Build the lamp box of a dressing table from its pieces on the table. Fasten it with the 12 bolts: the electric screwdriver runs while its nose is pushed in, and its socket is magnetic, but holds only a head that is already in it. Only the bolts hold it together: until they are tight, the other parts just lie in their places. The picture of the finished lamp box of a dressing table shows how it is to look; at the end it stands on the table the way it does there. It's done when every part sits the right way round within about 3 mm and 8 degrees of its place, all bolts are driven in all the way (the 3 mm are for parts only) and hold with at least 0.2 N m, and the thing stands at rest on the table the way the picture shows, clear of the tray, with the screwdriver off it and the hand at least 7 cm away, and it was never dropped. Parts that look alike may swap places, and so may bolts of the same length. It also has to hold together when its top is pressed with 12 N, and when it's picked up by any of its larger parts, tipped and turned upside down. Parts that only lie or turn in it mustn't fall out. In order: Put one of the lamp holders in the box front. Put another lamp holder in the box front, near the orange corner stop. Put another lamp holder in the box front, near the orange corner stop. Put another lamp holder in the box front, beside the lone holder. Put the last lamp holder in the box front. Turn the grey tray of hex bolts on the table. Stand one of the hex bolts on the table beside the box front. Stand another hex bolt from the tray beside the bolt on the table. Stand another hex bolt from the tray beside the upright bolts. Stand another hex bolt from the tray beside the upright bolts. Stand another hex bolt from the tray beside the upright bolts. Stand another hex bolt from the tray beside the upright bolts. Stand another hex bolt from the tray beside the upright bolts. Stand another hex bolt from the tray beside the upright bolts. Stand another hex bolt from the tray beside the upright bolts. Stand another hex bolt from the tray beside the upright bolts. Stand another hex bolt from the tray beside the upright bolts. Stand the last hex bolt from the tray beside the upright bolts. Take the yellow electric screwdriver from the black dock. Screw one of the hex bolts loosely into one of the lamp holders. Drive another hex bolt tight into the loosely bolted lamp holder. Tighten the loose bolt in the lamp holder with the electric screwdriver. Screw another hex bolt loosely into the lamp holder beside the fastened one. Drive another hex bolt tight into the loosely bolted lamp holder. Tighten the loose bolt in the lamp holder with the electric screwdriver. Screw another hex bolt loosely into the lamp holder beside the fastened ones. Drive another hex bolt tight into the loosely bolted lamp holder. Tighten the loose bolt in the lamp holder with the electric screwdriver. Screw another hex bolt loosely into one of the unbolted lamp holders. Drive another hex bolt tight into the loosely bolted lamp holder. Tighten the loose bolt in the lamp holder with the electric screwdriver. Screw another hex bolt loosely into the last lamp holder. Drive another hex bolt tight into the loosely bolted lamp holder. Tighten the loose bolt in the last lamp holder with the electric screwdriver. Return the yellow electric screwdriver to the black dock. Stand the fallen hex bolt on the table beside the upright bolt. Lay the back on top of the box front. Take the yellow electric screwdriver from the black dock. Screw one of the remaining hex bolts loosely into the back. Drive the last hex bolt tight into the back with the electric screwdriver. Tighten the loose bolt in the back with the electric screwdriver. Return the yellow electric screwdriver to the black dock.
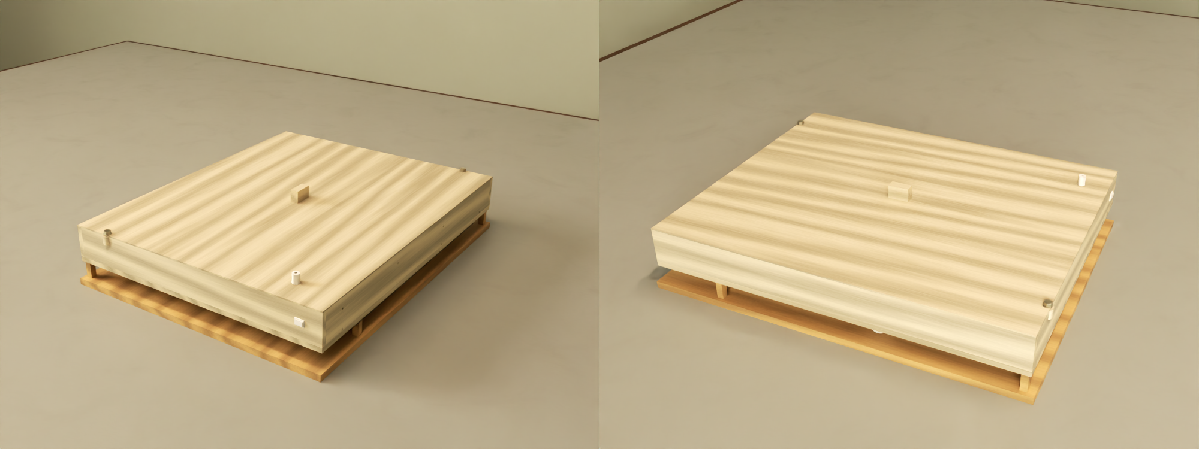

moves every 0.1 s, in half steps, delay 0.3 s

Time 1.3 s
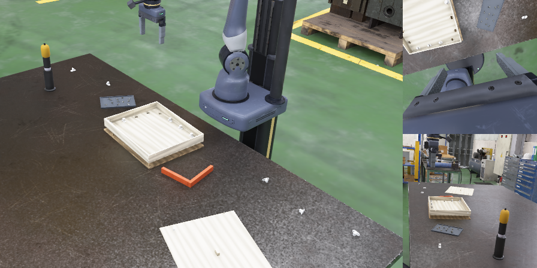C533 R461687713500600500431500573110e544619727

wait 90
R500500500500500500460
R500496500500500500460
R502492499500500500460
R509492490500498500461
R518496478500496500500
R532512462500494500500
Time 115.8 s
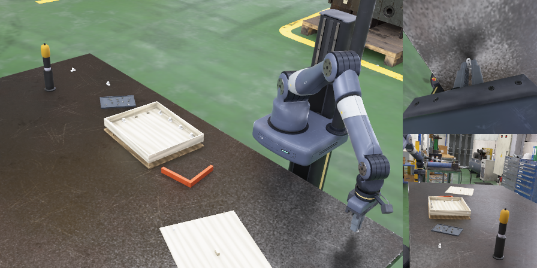C533 R633760530499600500427500431009e618657600

R418474558
R413478561
R413484561
R413486561500502500500
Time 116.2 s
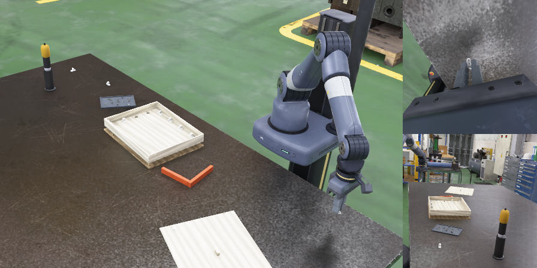C533 R618751541500600500427500432009e610645609

R413488561
R414488559
R414490559
R415490562
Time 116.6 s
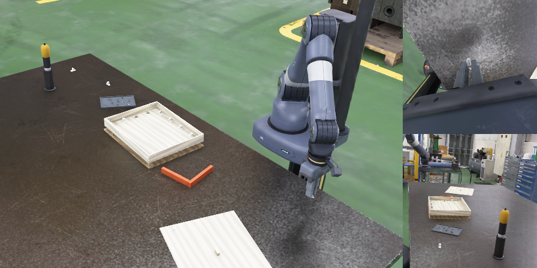C533 R598747554500600500426500433009e601636619

R417492562502502500500
R415490562
R414490559500502502500
R411492561
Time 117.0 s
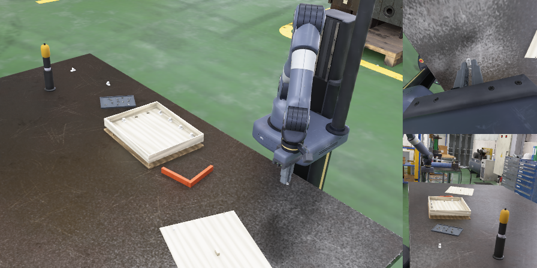C533 R580745567500600500426500433009e593631628

R412492559
R412492559
R416494560502502500500
R416496560
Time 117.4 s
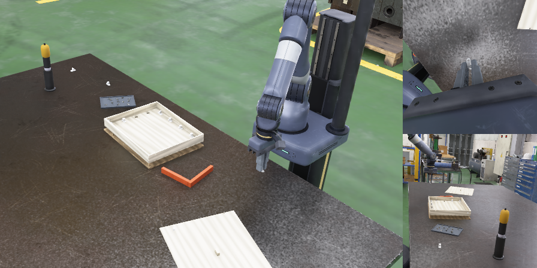C533 R561744581500600500425500434009e587627636

R414494559
R411494561500502502500
R414494559
R414496559
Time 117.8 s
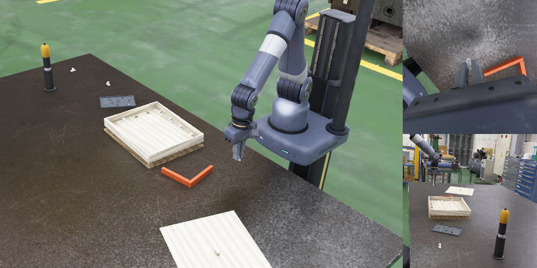C533 R542743594501600500425500434009e580627642

R413498561
R411498561502502500500
R414500559
R414506559
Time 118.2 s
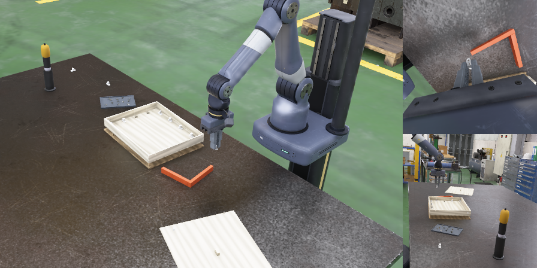C533 R523742607500600500424500435009e573627647

R416512560500502502500
R418518556
R431532549
R448546535
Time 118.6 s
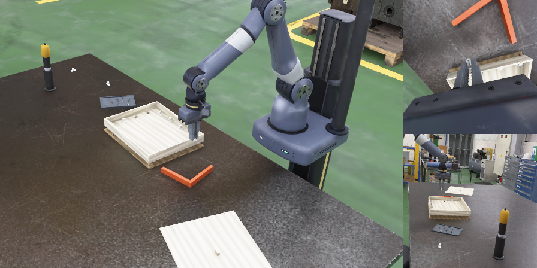C533 R504743620501600500423500436009e563630651

R471548518
R493540504
R502526500
R504514501
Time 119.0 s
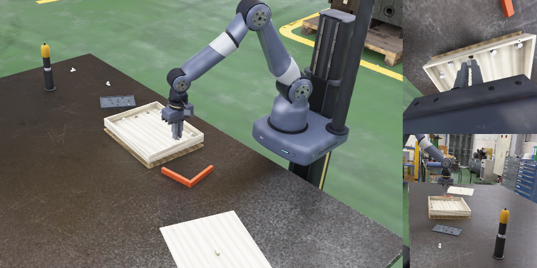C533 R491751629500600500423500436009e552636653

R502506500
hold
hold
hold
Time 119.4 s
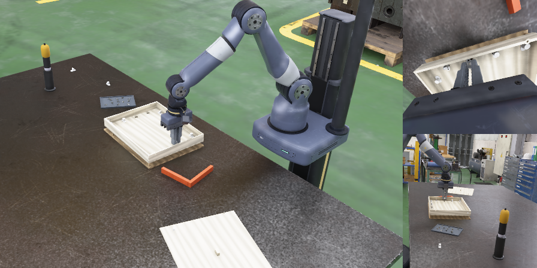C533 R491756630500600500423500436009e548639652

hold
hold
hold
R502498500
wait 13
R500502500
R502508499
R502512499
R502514499
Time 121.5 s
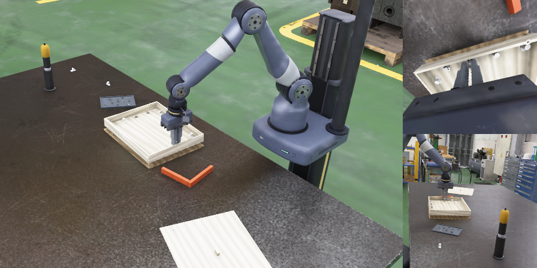C533 R491756629500600500423500436009e548639651

R502510499
hold
hold
R502498500500500500507
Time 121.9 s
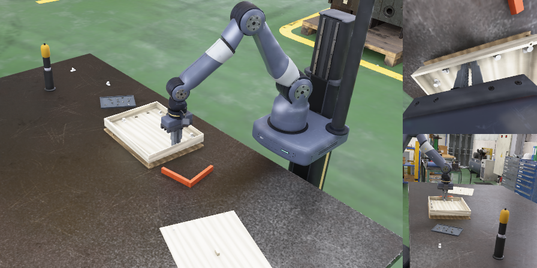C533 R491758629500600500423500436009e547640651

hold
hold
hold
hold
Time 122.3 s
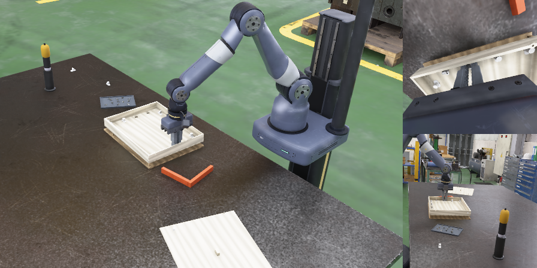C533 R491759629500600500423500436014e547640651

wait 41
R500496502
R500494502
R502482500
R502470500500500500540
R516458512500508500540
R535452527500516500538
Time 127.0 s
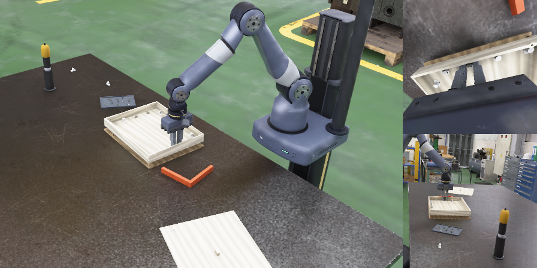C533 R491758629500600500423500436016e547640651

R556456540500524500500
R570466552500532500500
R571478554500532500500
R563488546500528498500
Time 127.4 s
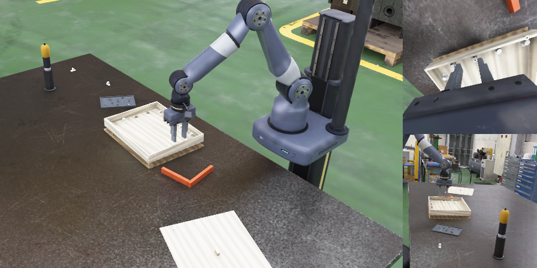C533 R495750631500600500419500441039e553635654

R545500534500522498500
R529512524500514500500
R516516512500506500500
R507510506
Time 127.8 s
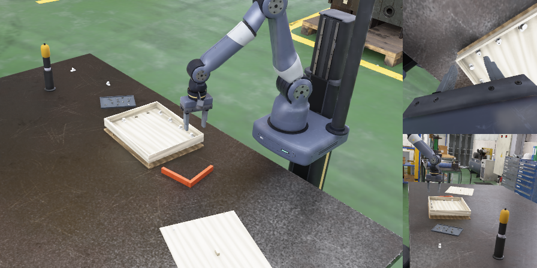C533 R509745642500600500408500461059e566627660

R500504502
hold
R500500500
hold
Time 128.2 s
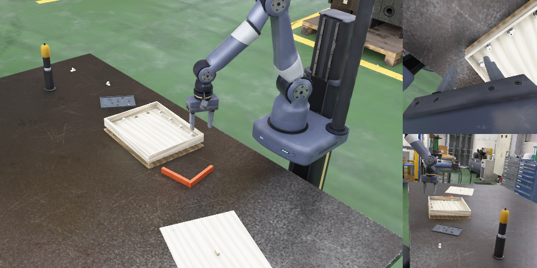C533 R513747645500600500406500467059e568626662

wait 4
B500498500
B500492500
B500485500
B500478500
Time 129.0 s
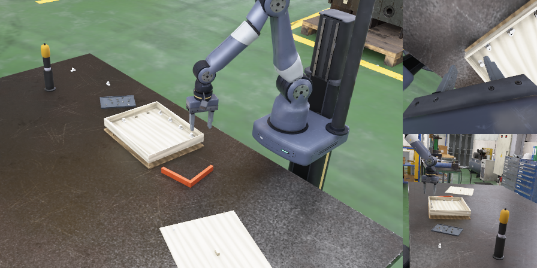C533 R513748645500600500406500467059e567626662

B500472500
B500465500
B500459500
B501453500
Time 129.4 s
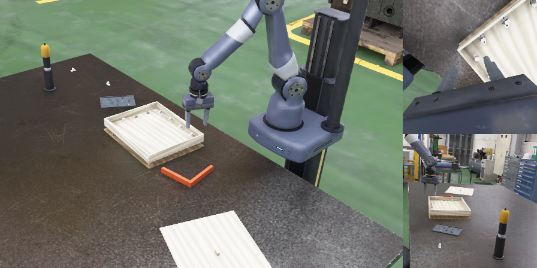C533 R508748651500600500406500467059e563626666

B501447500
B500443500
B500439501
B500436501
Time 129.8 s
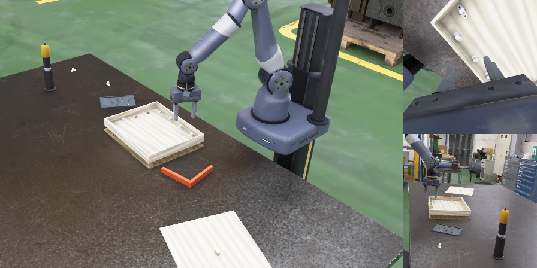C533 R495748664500600500406500467059e551626678

B500433500
B500431500
B501430500
B501428500
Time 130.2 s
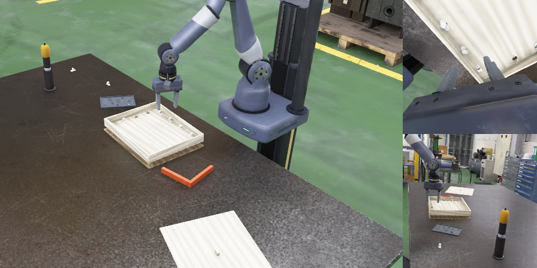C533 R477748684500600500406500466059e533626698

B500428500
B500428501
B501430501
B501432500
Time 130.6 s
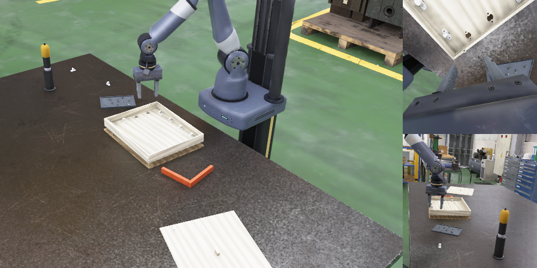C533 R455748706500600500406500466059e512626720

B500435500
B500437500
B500442500
B500447500
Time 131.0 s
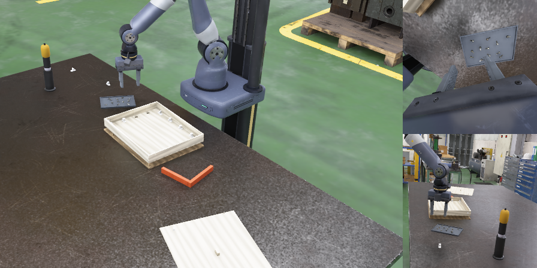C533 R434748728500600500406500466059e491626742

B500452500
B500458500
B500464500
B500470500
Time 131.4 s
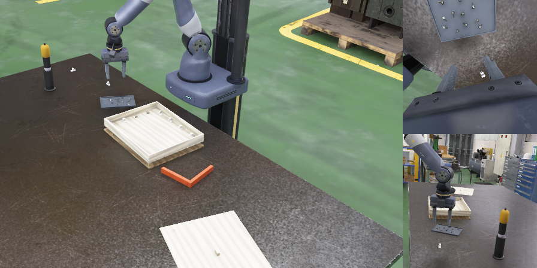C533 R417748747500600500406500466059e473626761

B501476500
B501482500
B500490500
hold
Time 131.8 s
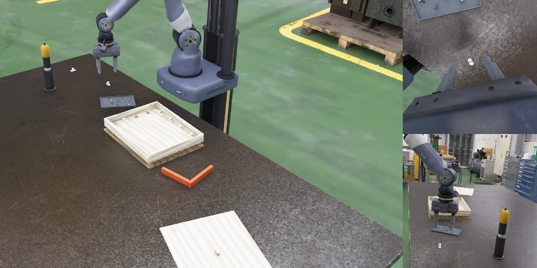C533 R407748757500600500406500466059e462626773

hold
hold
hold
hold
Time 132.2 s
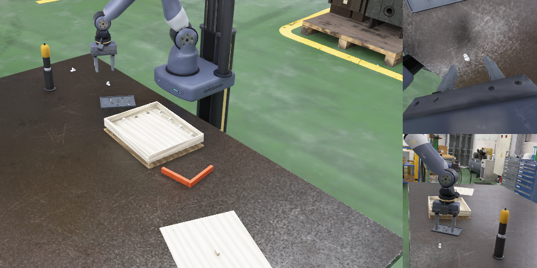C533 R404748760500600500406500466059e458626777

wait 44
R500500500500500500460
hold
R501500502500496500500
R503506505500492500500
R504514507500490500500
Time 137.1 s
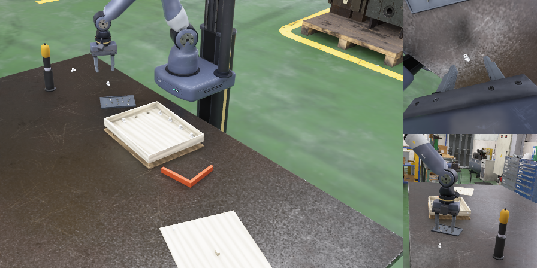C533 R404748760500600500406500466058e458626776

R506524510500486500500
R505532512500480500500
R506534510500480500500
R506534510500480500500
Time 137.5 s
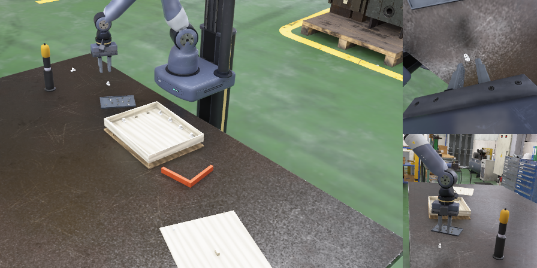C533 R405749761500600500408500462022e458627776

R506530510500484500500
R504524507500488500500
R503516505500492500500
R501508502500496502500
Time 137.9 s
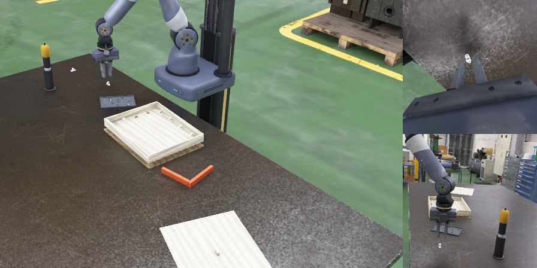C533 R406757763500600500414500448019e453629776

R500504502
hold
R500500500
hold
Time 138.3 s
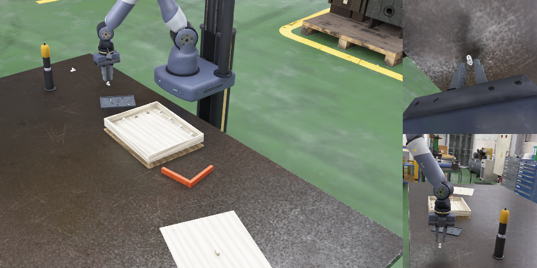C533 R406761764500600500418500443019e450630775

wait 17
R502502500500500500496
R501512502
R501520502
R502522500
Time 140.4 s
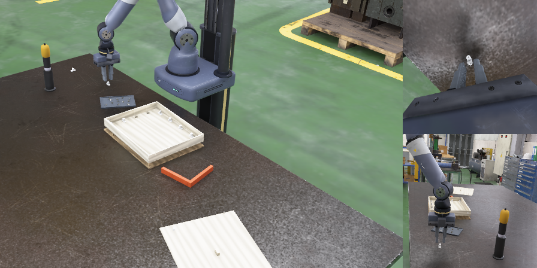C533 R406761764500600500418499443019e450630775

R502518500
hold
R500502500
R500500500
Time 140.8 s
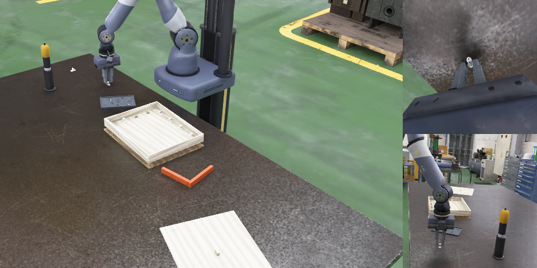C533 R407765764500600500418500443015e447632775

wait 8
R500500500500500500497
hold
hold
R501498502500500500497
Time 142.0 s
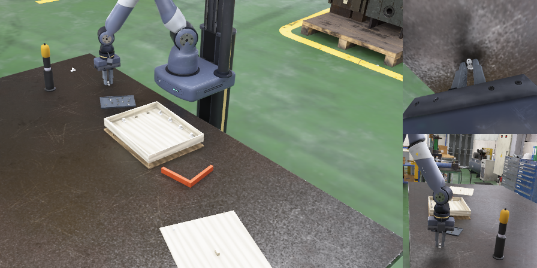C533 R407766764500600500418500443015e446633774

hold
R502500500500500500497
R500500500
hold
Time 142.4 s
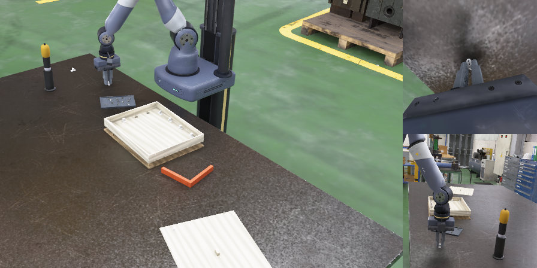C533 R407766764500600500418500443010e446633774

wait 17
R500498500
R500494500
R502484500
R505470497
